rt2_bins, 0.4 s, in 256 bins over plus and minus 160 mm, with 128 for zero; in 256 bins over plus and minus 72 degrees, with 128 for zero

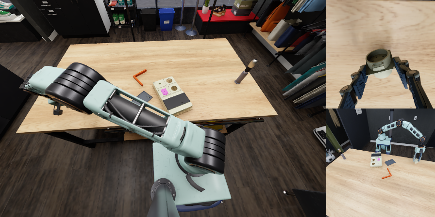R 391 608 835, 25 6 -97, -26 97 0, 58. Base. Camera -14 129 1427, 50 -5 -87, -9 -100 0

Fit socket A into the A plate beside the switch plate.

0 109 89 128 119 154 162 162 128 128 128
